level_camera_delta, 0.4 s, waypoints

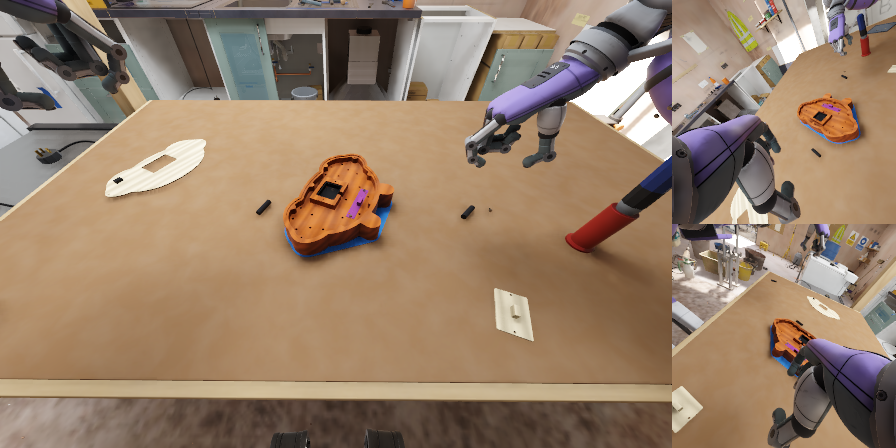R 262 219 301, 9 98 -18, -98 12 16, 33, tips 15 14 109, 16 80 110, 7 44 74, -10 40 66. L -288 113 277, 0 100 0, -64 0 -77, 29, tips 16 -16 107, 16 -78 108, 6 -44 74, -10 -40 66. Base. Head 0 50. Camera 1146, 0 77 64, 100 0 0

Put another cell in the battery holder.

R498574514495445511501t500500500i500500500m500500500r500500500 L500500500500500500501t500500500i500500500m500500500r500500500
